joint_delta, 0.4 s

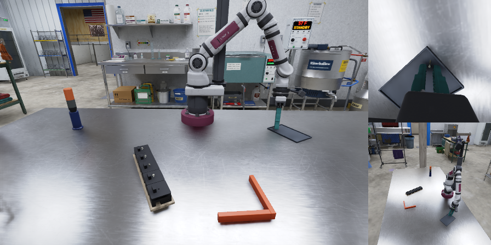R joints -82 41 113 -32 31 -155, 98 363 777, 19 -1 -98, -93 32 -18, 11. Camera 896 -5 1137, -91 -7 -40, -7 100 -1

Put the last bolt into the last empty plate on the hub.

R500500500499500502489
